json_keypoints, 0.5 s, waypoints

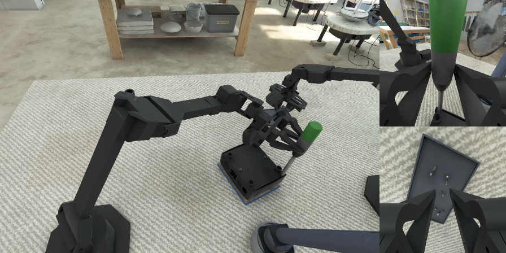R 466 -229 35, 2 -4 -100, -90 -43 0, 22. L 170 -88 211, -75 -64 -16, -65 76 0, 32. Camera -121 261 625, 67 -13 -73, -14 -99 5
{"right": {"points": [464.2, -225.0, 154.5, 485.2, -220.1, 34.5, 446.9, -238.4, 34.6]}, "left": {"points": [260.1, -11.3, 229.6, 152.9, -68.0, 210.6, 186.5, -107.7, 210.4]}}

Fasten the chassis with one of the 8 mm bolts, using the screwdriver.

{"right": {"points": [464.2, -225.1, 154.6, 485.3, -220.1, 34.7, 447.0, -238.4, 34.7]}, "left": {"points": [260.4, -11.3, 225.8, 154.6, -69.7, 206.8, 185.4, -106.0, 206.6]}}
